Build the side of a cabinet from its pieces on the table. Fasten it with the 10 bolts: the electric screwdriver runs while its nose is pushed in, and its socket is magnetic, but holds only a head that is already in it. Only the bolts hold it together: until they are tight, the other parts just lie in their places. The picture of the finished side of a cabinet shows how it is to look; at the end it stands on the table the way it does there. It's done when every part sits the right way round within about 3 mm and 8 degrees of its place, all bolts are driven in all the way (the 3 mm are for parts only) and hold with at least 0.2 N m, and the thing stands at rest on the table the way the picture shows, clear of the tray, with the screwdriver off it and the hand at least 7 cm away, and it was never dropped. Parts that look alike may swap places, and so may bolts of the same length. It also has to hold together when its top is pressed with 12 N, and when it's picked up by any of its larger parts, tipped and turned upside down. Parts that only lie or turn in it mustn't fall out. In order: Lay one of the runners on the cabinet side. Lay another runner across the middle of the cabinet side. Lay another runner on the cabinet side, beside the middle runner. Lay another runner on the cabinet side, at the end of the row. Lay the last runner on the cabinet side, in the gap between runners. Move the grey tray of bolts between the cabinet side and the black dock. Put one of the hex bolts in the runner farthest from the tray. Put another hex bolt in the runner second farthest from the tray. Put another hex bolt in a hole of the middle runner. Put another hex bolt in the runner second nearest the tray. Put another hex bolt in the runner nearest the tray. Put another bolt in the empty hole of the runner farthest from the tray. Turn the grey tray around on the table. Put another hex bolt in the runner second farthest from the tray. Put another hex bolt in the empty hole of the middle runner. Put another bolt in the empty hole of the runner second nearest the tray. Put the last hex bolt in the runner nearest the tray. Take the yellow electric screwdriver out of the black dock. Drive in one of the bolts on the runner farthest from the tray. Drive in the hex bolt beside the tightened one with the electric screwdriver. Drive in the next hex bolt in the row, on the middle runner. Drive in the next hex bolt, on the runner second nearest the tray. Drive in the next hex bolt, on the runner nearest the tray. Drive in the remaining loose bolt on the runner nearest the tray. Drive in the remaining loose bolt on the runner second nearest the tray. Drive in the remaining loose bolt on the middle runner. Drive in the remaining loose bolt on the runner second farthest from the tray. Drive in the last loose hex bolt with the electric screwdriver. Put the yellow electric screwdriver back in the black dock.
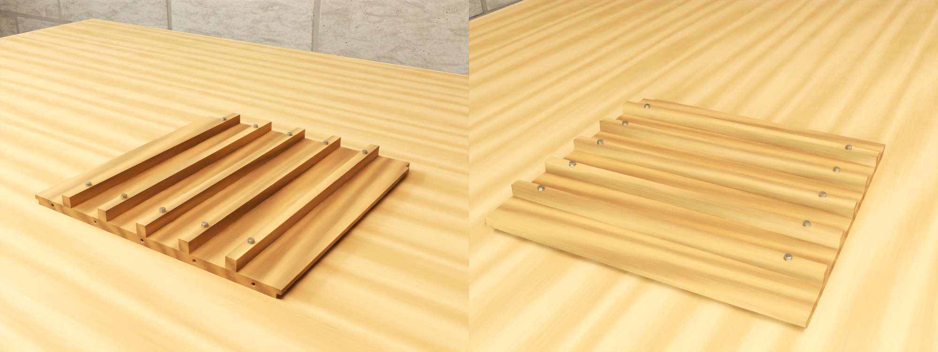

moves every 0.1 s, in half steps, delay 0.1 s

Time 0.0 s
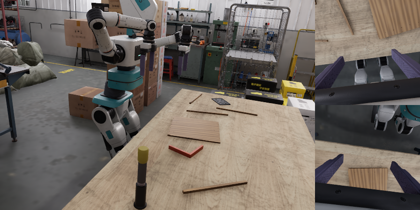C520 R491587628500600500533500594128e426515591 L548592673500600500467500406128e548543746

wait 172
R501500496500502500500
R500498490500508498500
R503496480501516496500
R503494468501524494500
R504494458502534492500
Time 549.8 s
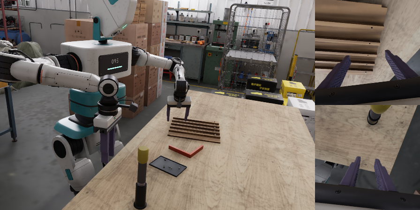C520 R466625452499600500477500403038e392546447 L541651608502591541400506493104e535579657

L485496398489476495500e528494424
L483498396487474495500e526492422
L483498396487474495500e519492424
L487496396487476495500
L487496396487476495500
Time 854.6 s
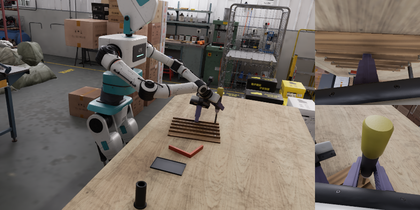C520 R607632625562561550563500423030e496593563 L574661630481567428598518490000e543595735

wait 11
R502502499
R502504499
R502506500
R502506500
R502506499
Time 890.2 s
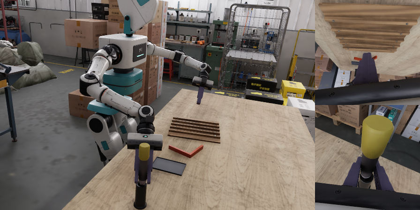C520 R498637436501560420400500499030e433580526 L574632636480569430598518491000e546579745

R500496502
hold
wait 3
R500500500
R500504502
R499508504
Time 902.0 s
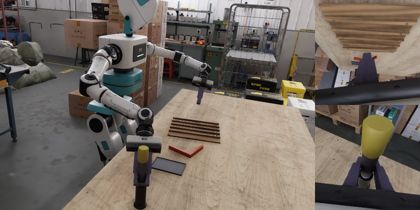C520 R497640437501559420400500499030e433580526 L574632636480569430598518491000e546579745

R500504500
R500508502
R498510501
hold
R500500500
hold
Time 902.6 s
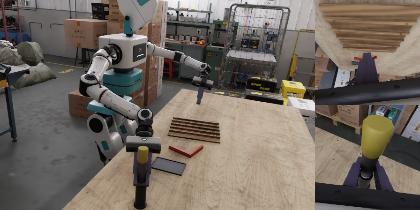C520 R497640437501559419400501499030e433581526 L574632636480569430598518491000e546579745

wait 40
R500500500500500500526 L500500500500500500540
R500502500 L500500500500500500540
L500500500500500500540
L500500500500500500540
L500500500500500500540
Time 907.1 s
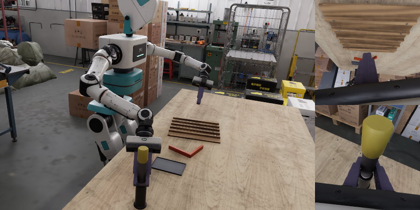C520 R497640437501559420400500499030e433581526 L574632636480569430598518491000e546579745

L500500500500500500538
hold
hold
hold
R499494504
R499488514
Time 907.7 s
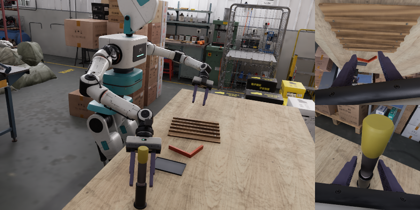C520 R497640437501559420400500499056e433581526 L574632636480569430598518491057e546579745

R500482525
R502476535
R500470543
R501468548
R499468547
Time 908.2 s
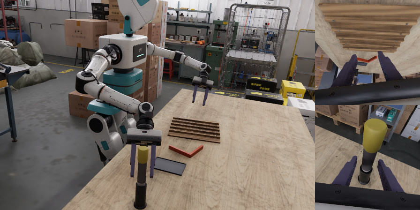C520 R497634444501559419400500499056e428577526 L575632636480569430598518490057e546579745

R498468543
R498472536
R498478526
R498488516
hold
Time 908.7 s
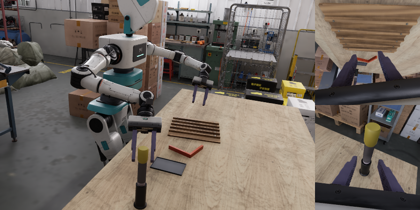C520 R497626455501559419400500499056e424572526 L574632636480569430598518490057e546579745

hold
hold
R500500500
hold
hold
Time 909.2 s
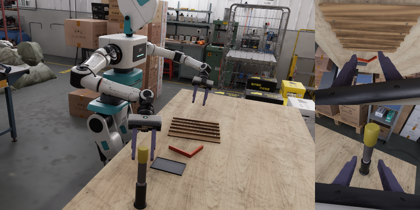C520 R497626456501559420400500499056e424572526 L574632636480569430598518490057e546579745

hold
hold
hold
hold
hold
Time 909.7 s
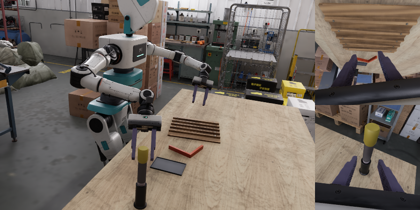C520 R497626456501559420400500499056e424572526 L574632636480569430598518490057e546579745

done
